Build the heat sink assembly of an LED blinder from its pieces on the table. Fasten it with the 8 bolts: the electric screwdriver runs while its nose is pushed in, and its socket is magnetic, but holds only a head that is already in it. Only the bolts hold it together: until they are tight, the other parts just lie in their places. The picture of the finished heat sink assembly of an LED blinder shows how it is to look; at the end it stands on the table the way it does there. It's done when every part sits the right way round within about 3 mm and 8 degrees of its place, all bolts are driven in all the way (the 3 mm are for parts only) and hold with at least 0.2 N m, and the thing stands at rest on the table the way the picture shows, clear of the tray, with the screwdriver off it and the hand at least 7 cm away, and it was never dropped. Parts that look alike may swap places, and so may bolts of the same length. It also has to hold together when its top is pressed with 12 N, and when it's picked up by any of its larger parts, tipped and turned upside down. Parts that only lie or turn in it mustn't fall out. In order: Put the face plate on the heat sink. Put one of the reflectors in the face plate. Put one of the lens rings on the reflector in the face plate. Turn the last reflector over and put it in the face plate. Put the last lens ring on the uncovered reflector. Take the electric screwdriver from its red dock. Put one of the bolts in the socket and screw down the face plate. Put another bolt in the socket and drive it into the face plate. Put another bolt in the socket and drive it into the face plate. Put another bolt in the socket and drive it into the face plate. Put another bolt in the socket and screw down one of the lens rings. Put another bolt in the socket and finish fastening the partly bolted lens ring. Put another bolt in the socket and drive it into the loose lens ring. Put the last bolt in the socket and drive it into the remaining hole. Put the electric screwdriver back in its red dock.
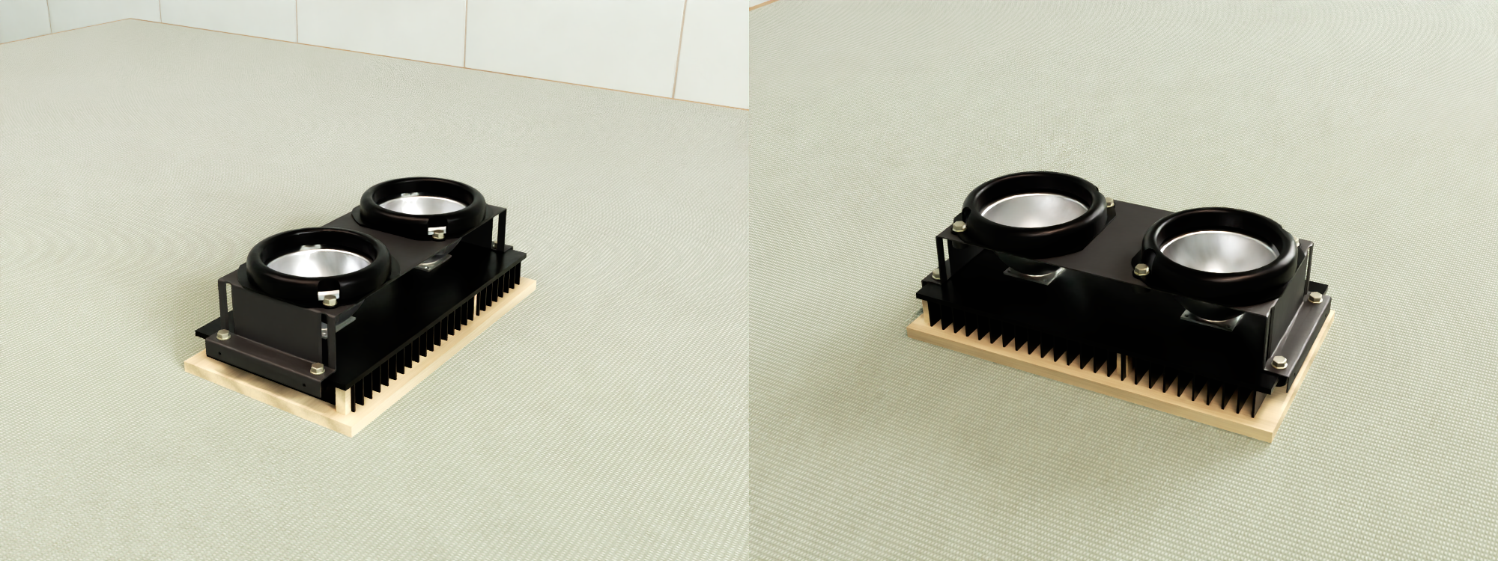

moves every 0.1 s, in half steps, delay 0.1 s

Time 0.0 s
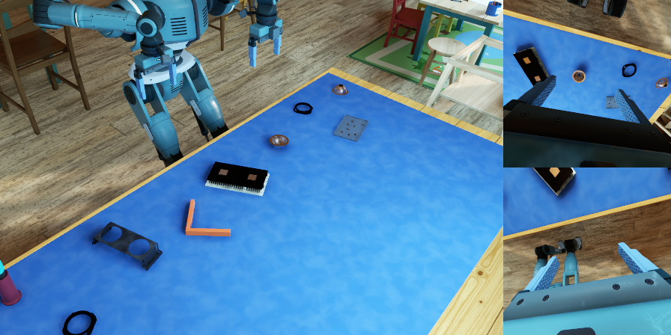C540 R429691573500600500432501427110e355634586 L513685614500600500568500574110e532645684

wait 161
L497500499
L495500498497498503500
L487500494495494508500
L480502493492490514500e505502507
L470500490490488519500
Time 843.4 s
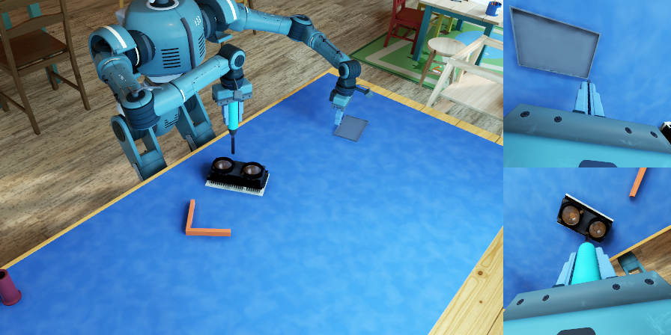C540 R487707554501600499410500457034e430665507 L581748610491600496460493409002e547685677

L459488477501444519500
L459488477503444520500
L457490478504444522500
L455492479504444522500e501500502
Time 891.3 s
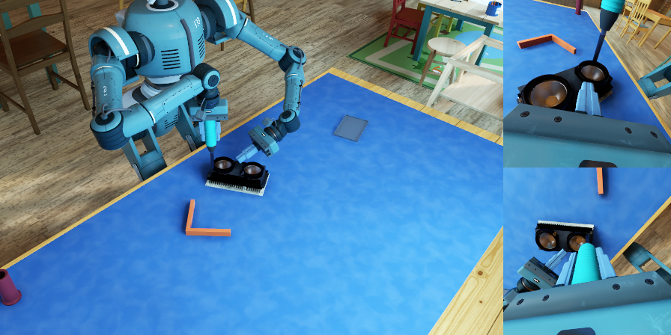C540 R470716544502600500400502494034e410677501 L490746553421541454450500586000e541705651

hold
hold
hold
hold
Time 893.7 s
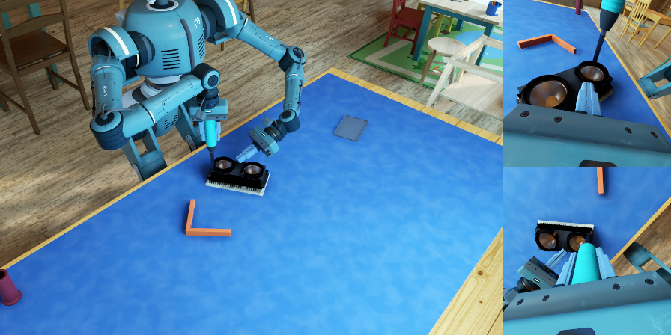C540 R470716544503600500400503494034e410677501 L490746553421541454450500586000e541705651

hold
hold
hold
R504506499
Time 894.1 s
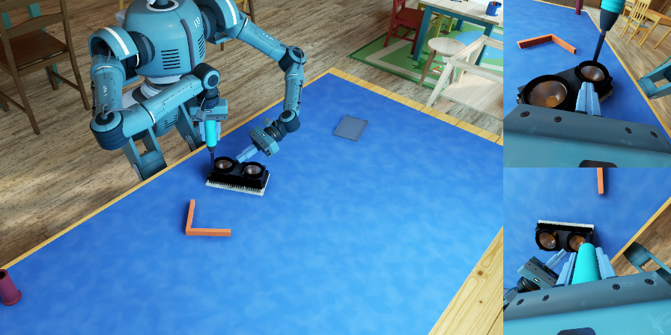C540 R470716544503600500400503494034e410677501 L490746553421541454450500586000e541705651

R504504499e509488501
R504500499
R504496499e508478499
R502498499
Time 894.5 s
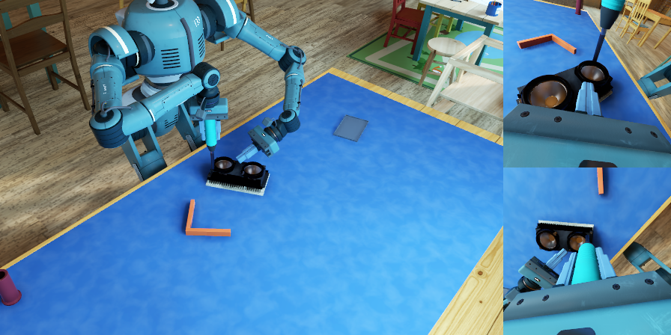C540 R470716544502600500400502494034e410675501 L490745553421541454450500586000e541705651

R502500499
hold
R502502499
hold
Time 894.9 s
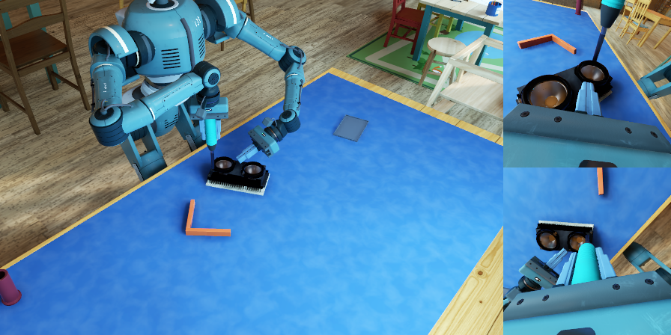C540 R470715544502600499400502494034e410673501 L491745553421541454450500586000e541705651

hold
hold
hold
hold
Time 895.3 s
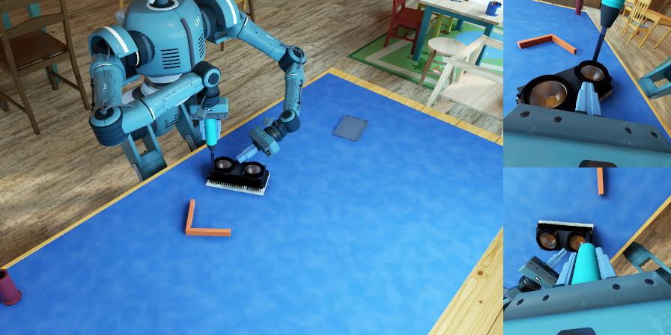C540 R471715544502600500400502494034e410673501 L490745553421541454450500586000e541705651

hold
hold
hold
hold
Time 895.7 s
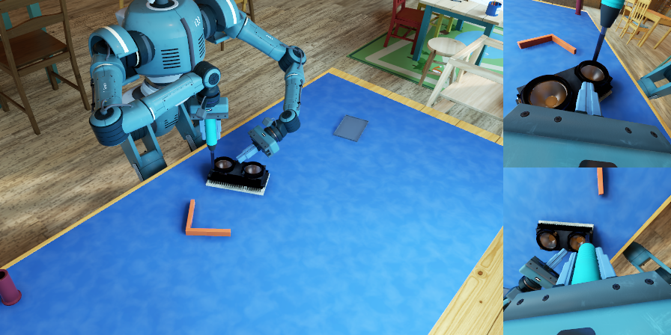C540 R471715544502600500400502494034e410673501 L490745553421540454450500586000e541705651

hold
hold
hold
hold
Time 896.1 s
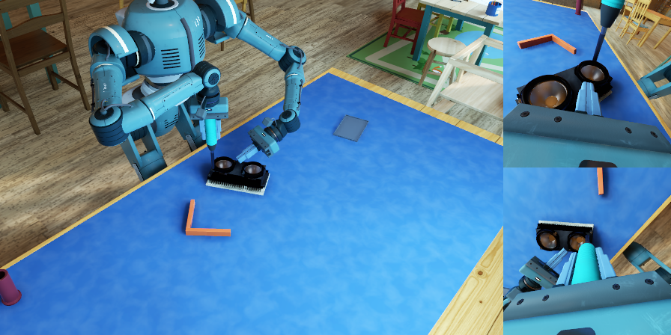C540 R471715544502600500400502494034e410673501 L490745553421540454450500586000e541705651

hold
hold
hold
hold
